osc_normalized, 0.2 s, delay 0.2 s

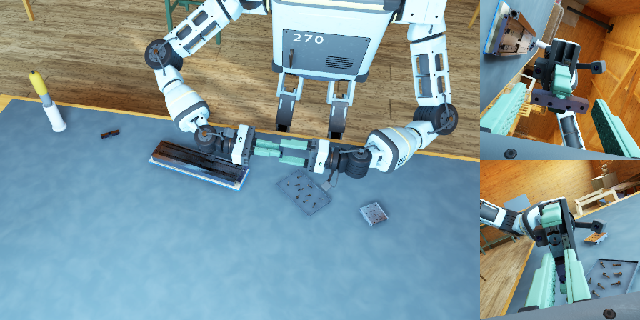R 447 -92 129, 2 100 0, 99 -2 -17, 12. L 449 -71 130, 0 -100 0, 17 0 99, 76. Base. Camera 1236 -31 1013, -63 -14 -76, -20 98 -1

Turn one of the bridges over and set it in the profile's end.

[0.000, 0.000, 0.000, 0.000, 0.000, 0.000, 1.00, 0.004, 0.031, 0.000, 0.000, 0.000, 0.000, -0.38, 0.000, 0.000, 0.000]
